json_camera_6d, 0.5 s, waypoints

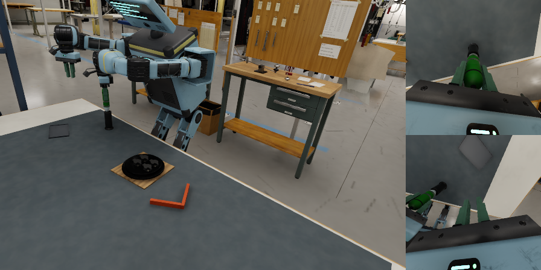R -706 -320 1354, -9 88 47, -99 -14 8, 16. L -530 -208 1381, -9 88 47, -38 -47 80, 33. Base. Camera 1466, 10 -88 -47
{"right": {"position": [-0.706, -0.320, 1.354], "rotation": [-0.136, 0.457, -0.879, -0.987, -0.143, 0.078], "gripper": 0.016}, "left": {"position": [-0.530, -0.208, 1.381], "rotation": [-0.921, 0.102, -0.376, -0.378, -0.467, 0.799], "gripper": 0.033}, "base": [0.000, 0.000, 0.000]}

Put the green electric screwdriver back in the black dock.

{"right": {"position": [-0.706, -0.320, 1.354], "rotation": [-0.136, 0.457, -0.879, -0.987, -0.143, 0.078], "gripper": 0.016}, "left": {"position": [-0.530, -0.201, 1.384], "rotation": [-0.920, 0.100, -0.378, -0.379, -0.469, 0.798], "gripper": 0.000}, "base": [0.000, 0.000, 0.000]}
